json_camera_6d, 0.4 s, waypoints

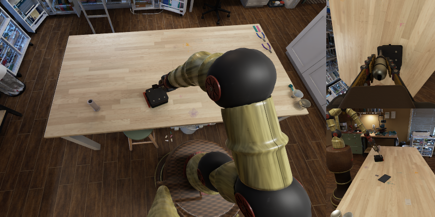R 2 -146 934, -18 -6 98, 32 94 11, 32. Base. Camera 989, 0 -42 -91
{"arm": {"position": [0.002, -0.146, 0.934], "rotation": [0.929, -0.338, 0.152, 0.324, 0.939, 0.114], "gripper": 0.032}, "base": [0.000, 0.000, 0.000]}

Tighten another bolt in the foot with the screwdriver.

{"arm": {"position": [0.004, -0.143, 0.926], "rotation": [0.928, -0.338, 0.158, 0.323, 0.940, 0.113], "gripper": 0.000}, "base": [0.000, -0.001, 0.000]}
